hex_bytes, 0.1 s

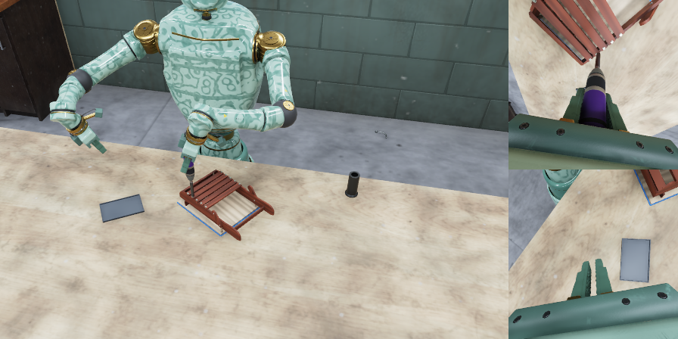R -550 1022 1328, 34 91 26, 60 0 -80, 9. L -232 998 1202, -35 94 5, -14 0 -99, 31. Base. Camera 1214, 0 65 76, 100 0 0

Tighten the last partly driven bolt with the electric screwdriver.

800800800800800800E9583F8327E9800800800FED800800800
